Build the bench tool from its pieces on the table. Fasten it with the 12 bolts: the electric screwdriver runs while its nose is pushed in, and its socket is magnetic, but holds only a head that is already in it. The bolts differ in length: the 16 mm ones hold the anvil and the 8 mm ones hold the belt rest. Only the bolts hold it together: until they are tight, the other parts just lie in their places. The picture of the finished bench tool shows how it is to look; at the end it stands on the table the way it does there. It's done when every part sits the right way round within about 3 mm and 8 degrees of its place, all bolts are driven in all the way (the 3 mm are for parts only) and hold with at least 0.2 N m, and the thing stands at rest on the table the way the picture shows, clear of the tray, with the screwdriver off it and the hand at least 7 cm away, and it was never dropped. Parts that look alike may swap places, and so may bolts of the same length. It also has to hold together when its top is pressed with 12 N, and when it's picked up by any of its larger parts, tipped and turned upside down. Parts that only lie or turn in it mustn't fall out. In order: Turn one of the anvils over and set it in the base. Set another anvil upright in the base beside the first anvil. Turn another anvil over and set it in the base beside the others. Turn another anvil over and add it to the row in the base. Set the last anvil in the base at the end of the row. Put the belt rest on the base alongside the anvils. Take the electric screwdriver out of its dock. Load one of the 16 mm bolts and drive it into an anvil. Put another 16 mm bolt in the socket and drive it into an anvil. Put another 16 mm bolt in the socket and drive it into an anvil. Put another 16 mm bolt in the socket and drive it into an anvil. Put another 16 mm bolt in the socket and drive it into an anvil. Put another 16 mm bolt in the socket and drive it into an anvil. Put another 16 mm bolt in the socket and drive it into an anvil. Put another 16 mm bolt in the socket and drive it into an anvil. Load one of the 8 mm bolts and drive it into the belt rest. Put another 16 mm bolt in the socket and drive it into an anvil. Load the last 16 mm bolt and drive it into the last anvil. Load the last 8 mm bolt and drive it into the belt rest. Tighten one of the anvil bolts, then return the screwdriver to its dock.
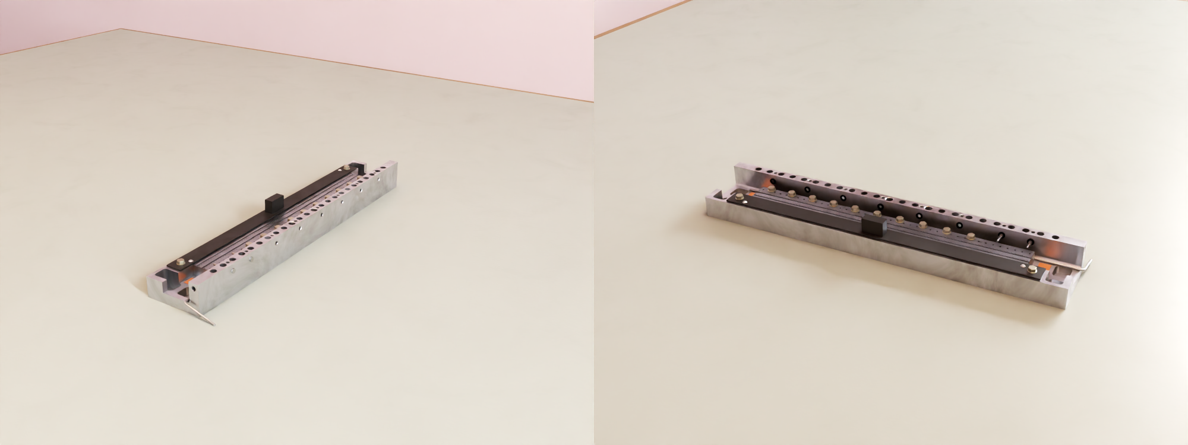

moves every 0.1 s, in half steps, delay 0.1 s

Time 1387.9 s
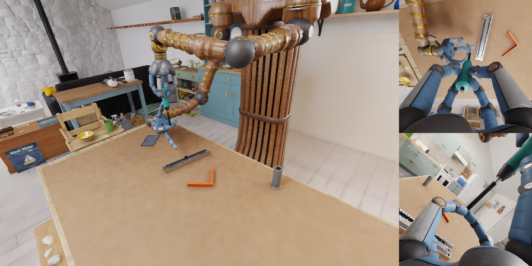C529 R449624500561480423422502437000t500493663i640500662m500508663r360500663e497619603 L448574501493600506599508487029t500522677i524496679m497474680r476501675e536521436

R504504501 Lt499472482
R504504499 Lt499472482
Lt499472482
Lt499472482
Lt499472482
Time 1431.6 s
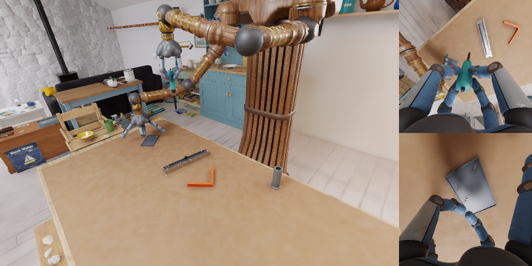C529 R387667556500600500516500401005t500488663i646500658m500512663r355500658e475597615 L460555514494599511582511444028t500523677i524496679m497475679r476502676e547513450

R492496490 B491500501
R494496493 B494500500
R497498495 B496500500
hold
hold
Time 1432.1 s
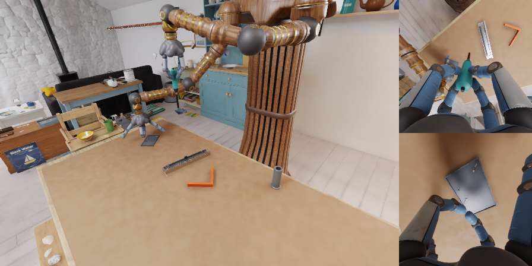C529 R388667556500600500516500401005t500488663i646500658m500512663r355500658e475594615 L462555516494599511582511444028t500523677i524497679m497475679r476502676e551513453

hold
hold
hold
hold
hold
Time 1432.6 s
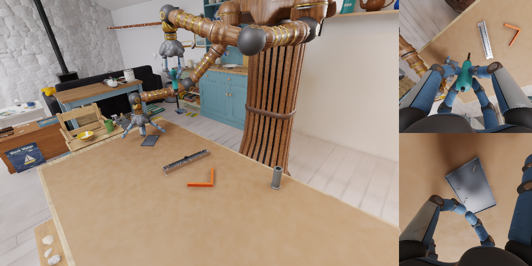C529 R387667556500600500516500401005t500488663i646500658m500512663r355500658e475594615 L462555516494599511582511444028t500523677i524497679m497475679r476502676e551513453

Lr542497467
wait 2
Lt501471481
Lt501471481
Lt501471481
Lt501471481i459502470
Lt501471481
Lt501471481
Lt501471481
Lt501471481
Lt501471481
Lt501471481
Lt501471481
Lt501471481
Lt501471481
Lt501471481
Lt501471481
Lt501471481
Lt501471481
Lt501471481
Lt501471481
Lt501471481i459502471
Lt501471481
Lt501471481
Lt501471481
Lt501471481
Lt501471481
Lt501471481
Lt501471481
Lt501471481
Lt501471481
Lt501471481
Lt501471481m501543469r543497467
Lt501471481
Lt501471481
Lt501471481
Lt501471481
Lt501471481
Lt501471481
Lt501471481
Lt501471481
Lt501471481
Lt501471481
Lt501471481
Lt501471481i459501471
Lt501471481
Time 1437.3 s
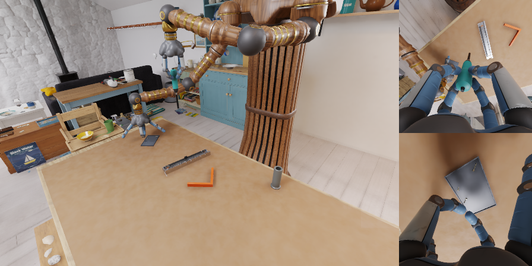C529 R388667556500600500516500401005t500488663i646500658m500512663r355500658e475594615 L462555516494599511582511444028t500523677i524496679m497475679r476502676e551513453

Lt501472481
Lt501472481r543497466
Lt501472481
Lt501472481
Lt501472481i460502471
Lt501472481
Lt501472481
Lt501472481
Lt501472481
Lt501472481
Lt501472481
Lt501472481
Lt501472481
Lt501472481
Lt501472481
Lt501472481
Lt501472482
Lt501472482
Lt501472482
Lt501472482
Lt501472482
Lt501472482
Lt501472482
Lt501472482
Lt501472482
Lt501472482
Lt501472482
Lt501472482
Lt501472482
Lt501472482
Lt501472482
Lt501472481
Lt501472481
Lt501472482
Lt501472482
Lt501472482
Lt501472481r543496465
Lt501472481
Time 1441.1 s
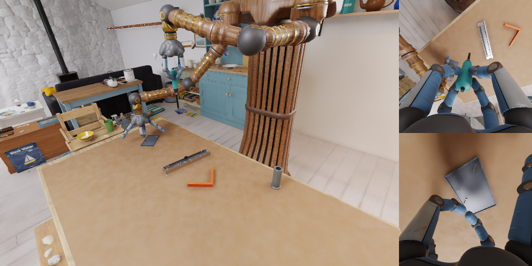C529 R388667556500600500516500401005t500488663i646500658m500512663r355500658e475594615 L462555516494599511582511444028t500523677i524496679m497475679r476502676e551513453

Lt501472481
Lt501472482
Lt501472482
Lt501472482
R504500499 Lt501472482
R502516500504498501500 Lt501472482
R502532500506496501500 Lt501472482
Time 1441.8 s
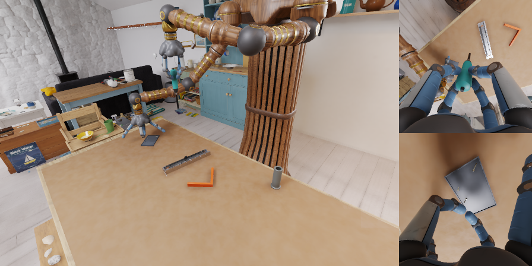C529 R388668556500600500516500401005t500488663i646500658m500512663r355500658e475594615 L462555516494599511582511444028t500522677i524496679m497475679r476502675e551513453

R502534500506496501500 Lt501472482
R502528500504496501500 Lt501472482
R502522502502498502500 Lt501472482
R503518503 Lt501472482
R502514502500500502500 Lt501472482
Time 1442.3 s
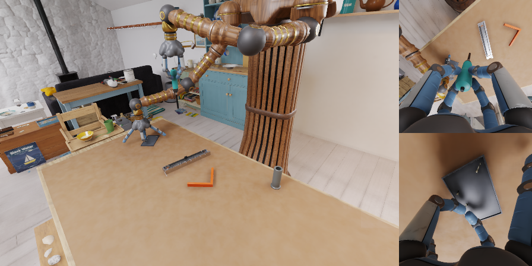C529 R387676556500600504519504402005t500488663i646500658m500512663r354500658e474594612 L462555516494599511582511444028t500522677i524496679m497475679r476502675e551513453

R502510502 Lt501472482
R504506501 Lt501472481
R504504499 Lt501472481
Lt501472482
Lt501472482
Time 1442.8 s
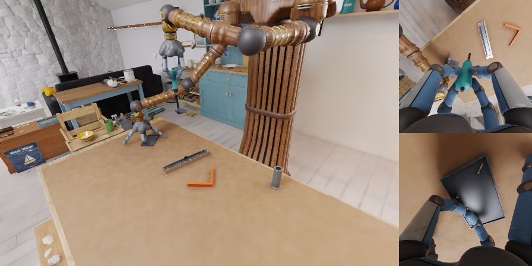C529 R387680556499600505519505402004t500488663i646500658m500512662r354500658e474594611 L462555516494599511582511444028t500522677i524496679m497475679r476502675e551513453

Rt500503501m500497501 Lt501472482
Rt500505501m500496501 Lt501472481
Rt500505500m500496500 Lt501472481
Rt500501499m500498499 Lt501472481
Rt500502498i495500504m500496497r505500505 Lt501472482
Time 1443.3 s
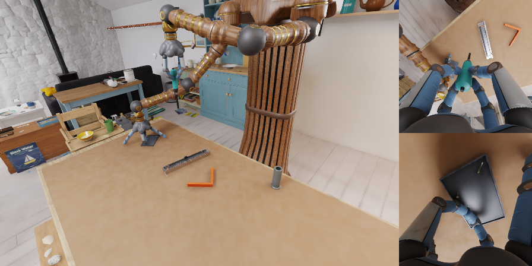C529 R387680556499600504519505402000t500492663i646500658m500508663r354500658e474594611 L462555516494599511582511444028t500522677i524496679m497475679r476502675e551513453

Ri493500506r508500506 Lt501472482
Ri492500506r508500506 Lt502472481
Ri492500506r508500506 Lt502472481
Ri492500506r508500505 Lt502472481
R502496502i492500505r508500505 Lt502472481r543497465
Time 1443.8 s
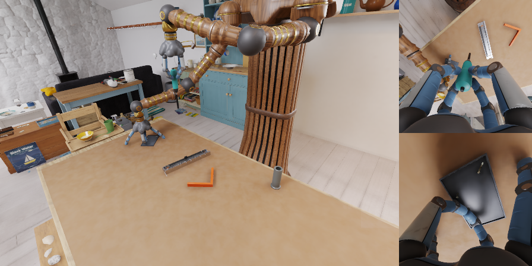C529 R387680556499600504519505402000t500492663i636500665m500508662r364500666e474594611 L462555516494599511582511444028t500522677i524496679m497475679r476502675e551513453

R502492502i492500505r508500505 Lt502472481
R504492501r505500504 Lt502472481
R504494499i495500503r504500503 Lt502472481
Rr503500502 Lt502472481
Lt502472481
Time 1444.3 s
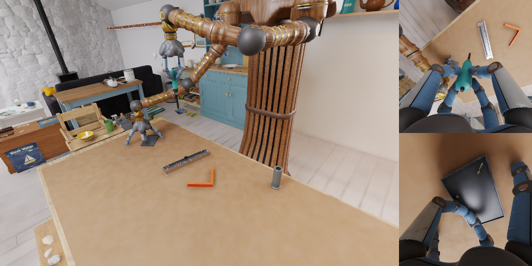C529 R387679556499600505519505402000t500493662i629500670m500508662r371500670e475594611 L462555516494599511582511444028t500522677i524496679m497475679r476502675e551513453

Lt502472481
Lt502472481
Lt502472481
Rt500501499 Lt502472481
R502494502i500500501m500498498r501500500 Lt502472481
R502492502i502500499m500498499r498500499 Lt502472481
R502488502t500500501i504500498m500499499r496500497 Lt502472481
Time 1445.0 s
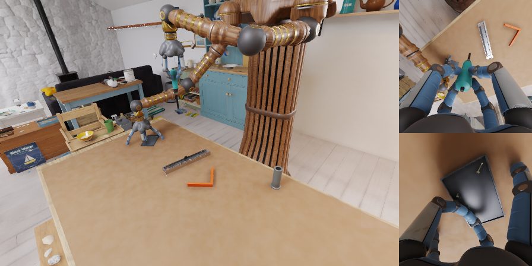C529 R387679556499600504519505402000t500493662i628500671m500507662r372500671e475594611 L462555516494599511582511444028t500522677i524496679m497475679r476502675e551513453

R502484502i505500496r494500496 Lt502472481
R504484501i506500496r494500496 Lt502472482i460502472
R504484499t500500499i505500496m500499499r495500497 Lt502472482
R502484500i504500497r496500497 Lt502472481
R502482500i503500498r497500498 Lt502472481
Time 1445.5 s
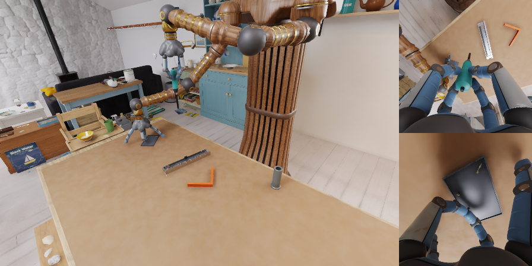C529 R387676556499600504519505402000t500493663i635500666m500508662r365500666e475594612 L462555516494599511582511444028t500523677i524496679m497475679r476502675e551513453

R504476499i503500498m500499500 Lt502472481
R504468501r498500498 Lt502472481
R502466502i501500499r499500499 Lt502472481
R504470501i501500499 Lt502472481
R504480499r499500499 Lt502472481
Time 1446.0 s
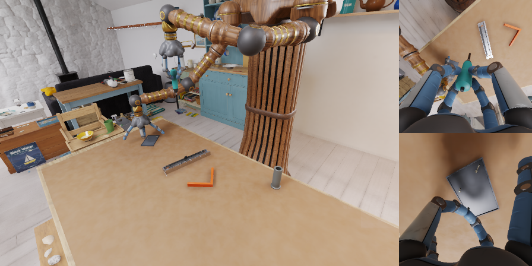C529 R387669556499600504519505402000t500492662i639500664m500507662r361500663e474594613 L462555516494599511582511444028t500523677i524496679m497475679r476502675e551513453

Ri501500499 Lt502472481
Rr499500499 Lt502472481
Lt502472481
Lt502472481
Lt502472481
Lt502472481
Lt502472481
Lt502472482
Lt502472482
Lt502472481
Lt502472481
Lt502472481
Lt502472482
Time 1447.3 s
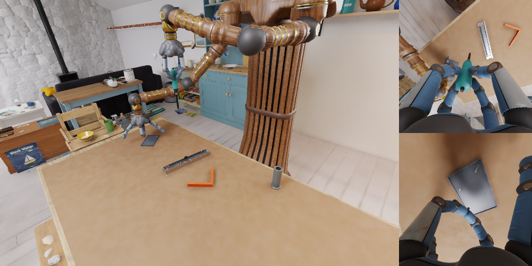C529 R387667556499600505519505402000t500492662i640500662m500507662r360500662e474594614 L462555516494599511582511444028t500523677i524496679m497475679r476502675e551513453

Lt502472482m500543469
Lt502472482
Lt502472481
Lt502472481
Lt502472482
Lt502472482
Lt502472482
Lt502472482
Lt502472482
Lt502472482
Lt502472482
R502496502 Lt502472482
R502486502 Lt502472482
R504474499 Lt502472482
R512458498495504497500 Lt502472482
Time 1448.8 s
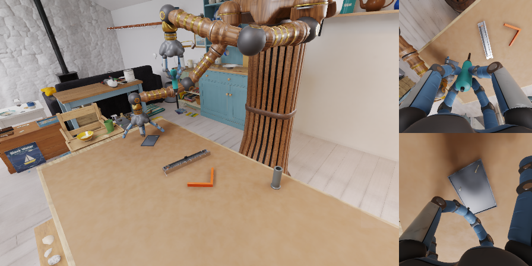C529 R387665556499600505519505402000t500492662i640500662m500507662r360500662e474594614 L462555516494599511582511444028t500523677i524496679m497475679r476502675e551513453

R520446496490510490500 Lt502472482
R537450490479518478500 Lt502472482
R553462481466528466500e501502506 Lt502472482i459501471
R563468478463534459500 Lt502472482
R567468478462534455500 Lt502472482
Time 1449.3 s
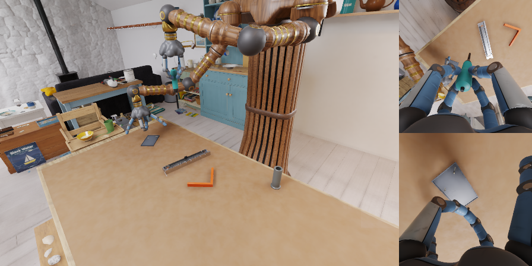C529 R397654553516597484501484401000t500492662i640500662m500507662r360500662e475595616 L462555516494599511582511444028t500522677i524496679m497475679r476502675e551513453

R569468477463532453500 Lt502472482
R570468481465530450500 Lt502472482
R570470481466528446500 Lt502472482i460502471
R571474479468526443500e514510507 Lt502472482
R571478477471522441500e510504520 Lt502472482m501543469
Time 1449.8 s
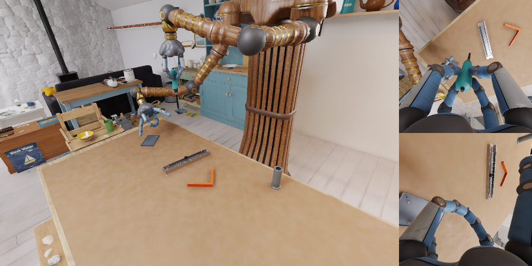C529 R416645546546572447460463416000t500492662i640500662m500507662r360500662e482601616 L462555516494599511582511444028t500522677i524496679m497475679r476502675e551513453

R567478480471520441500e509504525 Lt502472482
R569478479473518438500e513508522 Lt502472482
R571480477472514436500 Lt502472482
R570480475474512436500 Lt502472482
R574480472474508436500e536526478 Lt502472482
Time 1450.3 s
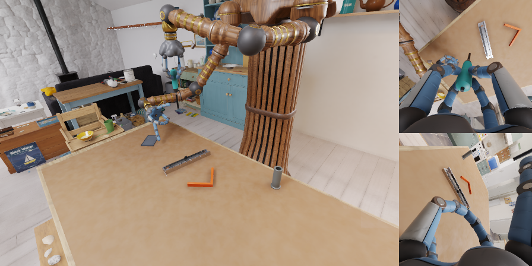C529 R434638539562525426430477433000t500492662i640500662m500507662r360500662e489605621 L462555516494599511582511444028t500522677i524496679m497475679r476502675e551513453

R577480467475504440500 Lt502472482
R578484461478502445500 Lt502472482
R572488452486500464500 Lt502472482
R562492444492500483500 Lt502472482
R552490446 Lt502472482
